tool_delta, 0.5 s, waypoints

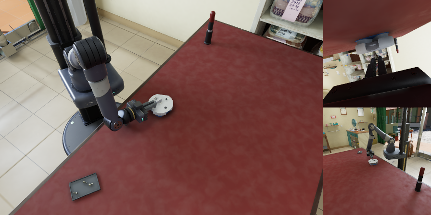R -41 898 736, 76 20 62, -63 3 77, 8. Base. Camera 966, 0 78 62, 100 0 0

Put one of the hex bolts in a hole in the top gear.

R506501502500501500492 B500500500
